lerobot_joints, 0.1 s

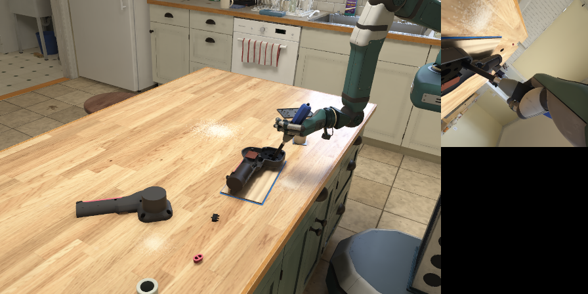R joints -49 62 119 -90 -91, 470 415 173, 98 20 0, -20 98 -2, 0, tips 16 53 119, 23 57 124, 5 51 121. Torso joints 698. Base. Camera 85 1429 653, 44 -76 -47, -85 -52 4
{"j1.pos": -48.7, "j2.pos": 62.2, "j3.pos": 118.7, "j4.pos": -90.4, "j5.pos": -90.9, "grip.pos": 0, "thumb_x.pos": 16.4, "thumb_y.pos": 52.8, "thumb_z.pos": 118.9, "index_x.pos": 23.3, "index_y.pos": 57.5, "index_z.pos": 124.3, "middle_x.pos": 4.9, "middle_y.pos": 50.9, "middle_z.pos": 121.5, "t1.pos": 697.8, "forward.pos": 0.0, "left.pos": 0.0, "turn_left.pos": 0.0}

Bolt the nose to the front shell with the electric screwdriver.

{"j1.pos": -48.6, "j2.pos": 62.2, "j3.pos": 118.7, "j4.pos": -90.3, "j5.pos": -90.8, "grip.pos": 0, "thumb_x.pos": 18.2, "thumb_y.pos": 67.1, "thumb_z.pos": 110.9, "index_x.pos": 20.9, "index_y.pos": 44.5, "index_z.pos": 119.1, "middle_x.pos": 5.0, "middle_y.pos": 46.2, "middle_z.pos": 119.1, "t1.pos": 697.8, "forward.pos": 0.0, "left.pos": 0.0, "turn_left.pos": 0.0}
